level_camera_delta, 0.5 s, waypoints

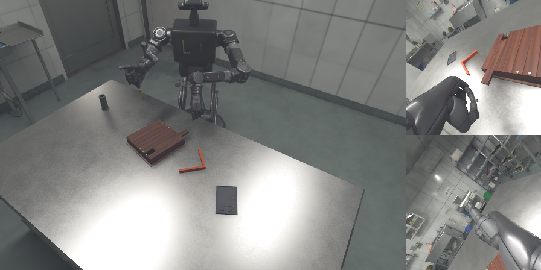R -347 728 1202, 20 0 -98, -97 14 -20, 0, tips 65 95 80, 22 45 71, 5 44 71, -11 41 71, -29 46 72. L -46 975 1191, -5 100 1, -11 -1 99, 0, tips 18 -40 106, 20 -52 108, 7 -44 65, -10 -42 57, -22 -42 52. Base. Camera 1059, 0 68 73, 100 -1 0

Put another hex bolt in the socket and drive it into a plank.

R497492457504498478500t499500500i501501498m500501498r500501498l500500499 L461481495505499532500t500496498i500503498m500500501r500500500l500500501 B500500500
